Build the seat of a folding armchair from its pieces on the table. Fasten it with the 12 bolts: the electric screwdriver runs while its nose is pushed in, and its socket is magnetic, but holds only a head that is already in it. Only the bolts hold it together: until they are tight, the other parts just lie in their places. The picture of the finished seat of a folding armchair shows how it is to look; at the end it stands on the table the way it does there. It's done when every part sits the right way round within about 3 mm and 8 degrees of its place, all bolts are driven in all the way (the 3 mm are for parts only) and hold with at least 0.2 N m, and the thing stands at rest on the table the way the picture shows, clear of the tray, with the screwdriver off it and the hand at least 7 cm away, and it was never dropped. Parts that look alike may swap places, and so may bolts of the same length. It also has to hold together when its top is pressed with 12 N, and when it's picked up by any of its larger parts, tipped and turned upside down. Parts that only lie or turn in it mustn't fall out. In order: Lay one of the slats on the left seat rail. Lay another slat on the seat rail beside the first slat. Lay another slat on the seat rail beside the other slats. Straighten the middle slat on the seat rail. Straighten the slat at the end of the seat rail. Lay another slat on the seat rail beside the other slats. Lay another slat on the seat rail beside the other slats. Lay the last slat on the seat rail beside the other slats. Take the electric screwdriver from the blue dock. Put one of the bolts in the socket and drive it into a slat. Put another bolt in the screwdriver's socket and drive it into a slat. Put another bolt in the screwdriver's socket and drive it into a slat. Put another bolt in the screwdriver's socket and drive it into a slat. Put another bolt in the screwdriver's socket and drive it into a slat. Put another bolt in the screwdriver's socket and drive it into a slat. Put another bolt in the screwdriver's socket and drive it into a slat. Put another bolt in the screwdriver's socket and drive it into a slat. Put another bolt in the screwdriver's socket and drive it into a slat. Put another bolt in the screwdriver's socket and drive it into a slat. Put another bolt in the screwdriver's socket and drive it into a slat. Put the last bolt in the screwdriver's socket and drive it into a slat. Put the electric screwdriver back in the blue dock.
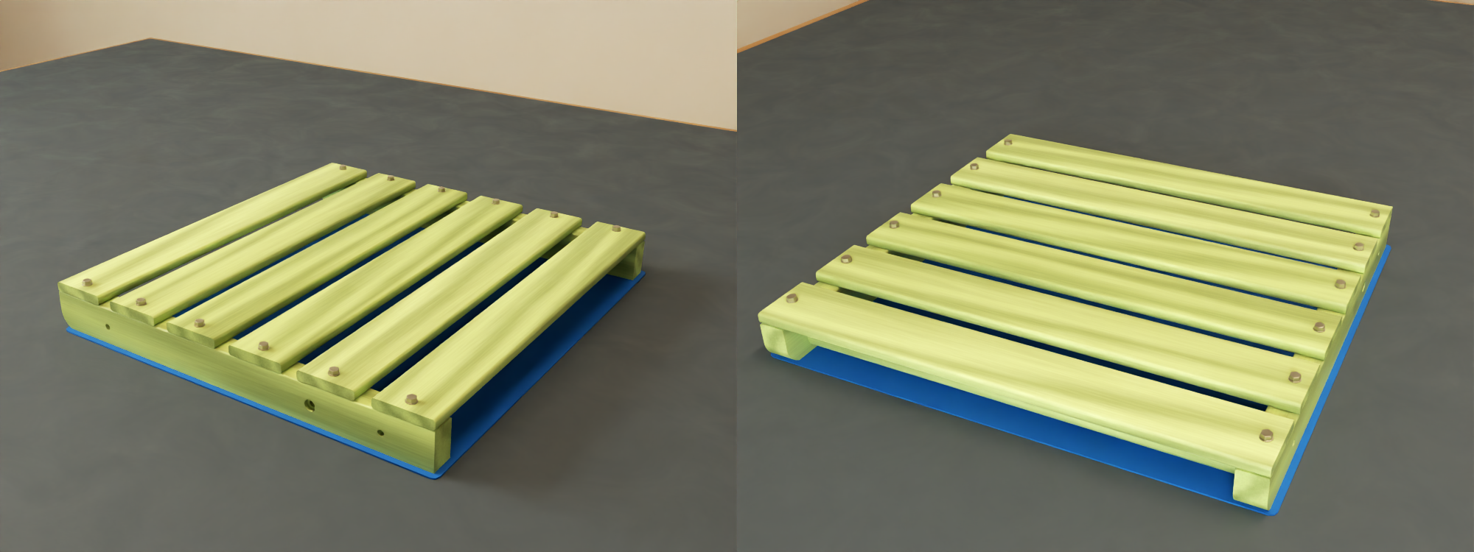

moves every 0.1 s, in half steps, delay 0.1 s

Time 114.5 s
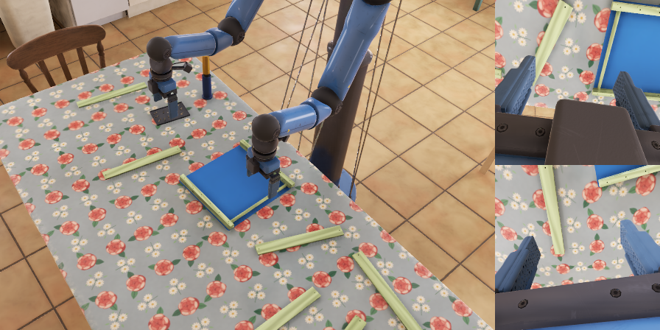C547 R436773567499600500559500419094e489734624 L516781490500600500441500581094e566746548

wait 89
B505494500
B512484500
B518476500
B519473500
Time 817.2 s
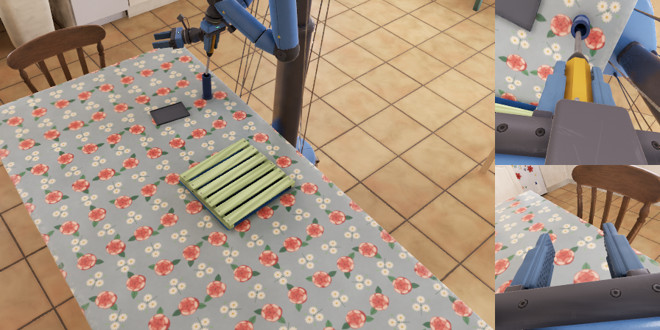C547 R402810720402518497497500600058e512756762 L467786674487599505571506571029e539758634

hold
hold
hold
hold
hold
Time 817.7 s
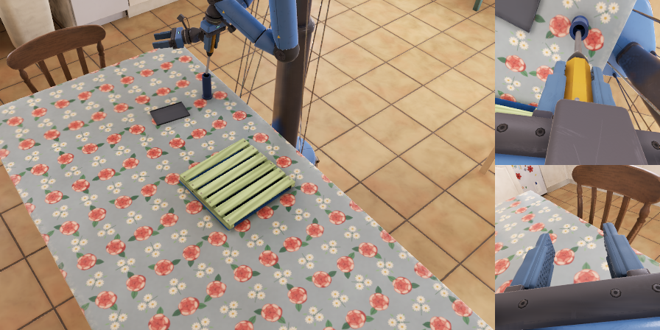C547 R402810719402517497497500600058e512756762 L468786674487599505571505571029e539758634

hold
hold
hold
L498506499
L495518503499502498500
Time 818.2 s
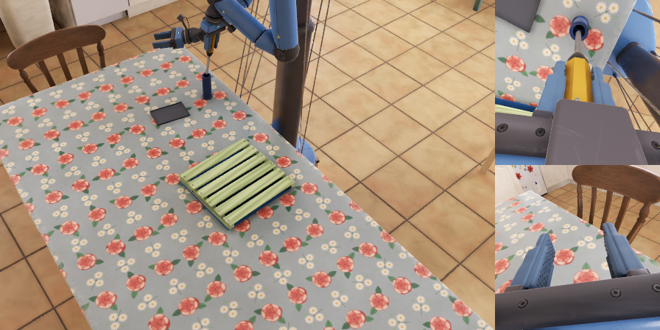C547 R402810720402517497497500600058e512756762 L468786674487599505571505571029e539758634

L492532506496502493500
L487544509495500488500
L481550509494500486500
L478554510490500484500
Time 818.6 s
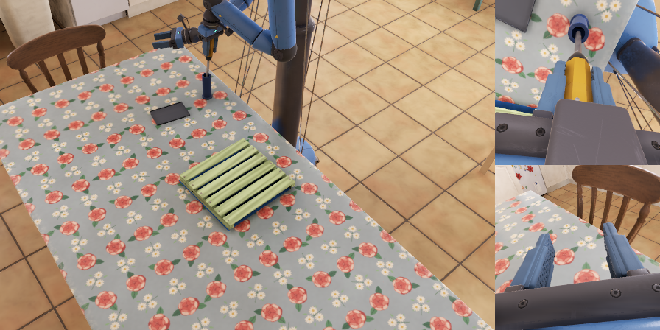C547 R402810720402517497497500600058e512756762 L465795675494600502571503570029e534759637

L482558511491500487500
L491562508496500493500
L499556504
L502542499
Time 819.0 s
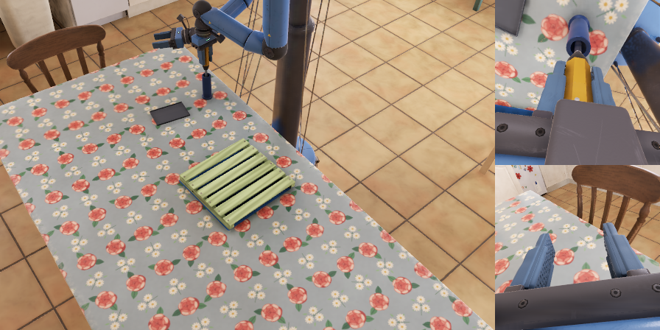C547 R402810720402518497497500600058e512756762 L462809677503600497572500570029e530759640

L502530499
L502522501
L500514500
hold
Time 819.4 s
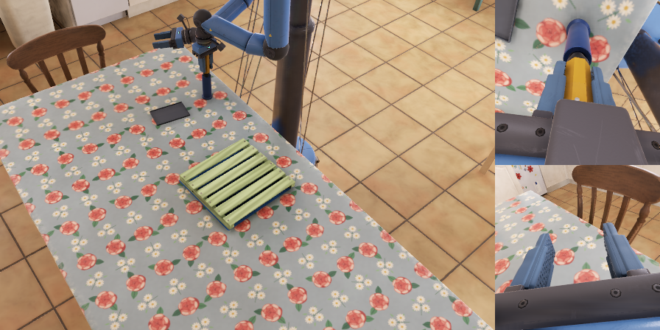C547 R402809719402517497497500600058e512756762 L462815677502600497572500570029e530759639

hold
hold
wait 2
L502500501500500500529
hold
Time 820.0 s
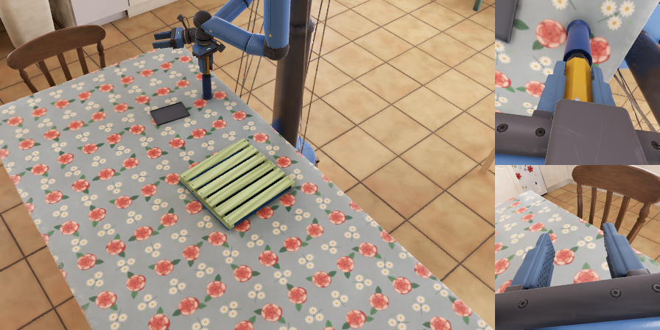C547 R402810720402517497497500600058e512756762 L462816677502600498572500570029e530759639

hold
hold
hold
hold
hold
